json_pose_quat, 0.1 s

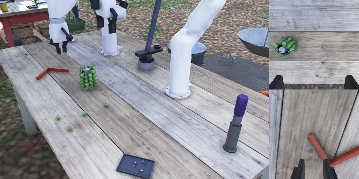R 426 -238 143, 2 1 -100, 97 22 2, 30. L 355 164 346, 0 0 -100, 0 100 0, 89. Camera 860 1068 644, -50 -70 -51, -81 59 0
{"right": {"position": [0.426, -0.238, 0.143], "rotation": [0.003, 0.623, 0.782, 0.011], "gripper": 0.030}, "left": {"position": [0.355, 0.164, 0.346], "rotation": [0.000, 0.000, -1.000, 0.000], "gripper": 0.089}}

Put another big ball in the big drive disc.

{"right": {"position": [0.440, -0.289, 0.133], "rotation": [0.004, 0.624, 0.781, 0.006]}}
